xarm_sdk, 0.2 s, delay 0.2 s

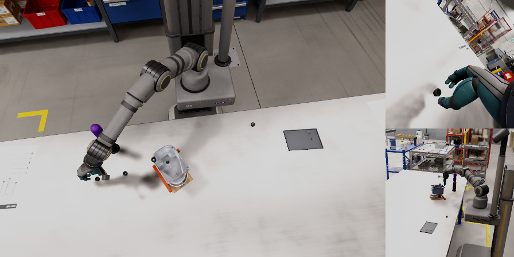R 496 -454 39, -1 0 -100, 14 -99 -1, 32, tips 12 17 104, 20 62 105, 5 61 105. Base. Camera 757 -41 870, -46 0 -89, 9 100 -4
arm.set_servo_cartesian([496.4, -453.6, 38.6, -179.7, 0.4, 8.1])
arm.set_gripper_position(334)
arm.move_thumb(12.2, 17.2, 104.2)
arm.move_index(20.0, 61.5, 105.3)
arm.move_middle(5.3, 61.3, 105.2)
base.move(0.0, 0.0, 0.0)

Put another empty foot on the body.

arm.set_servo_cartesian([498.3, -453.9, 36.2, -179.8, 0.2, 8.2])
arm.set_gripper_position(335)
arm.move_thumb(12.2, 16.9, 104.4)
arm.move_index(19.8, 61.7, 105.5)
arm.move_middle(5.4, 61.5, 105.3)
base.move(-0.1, 0.1, 0.0)
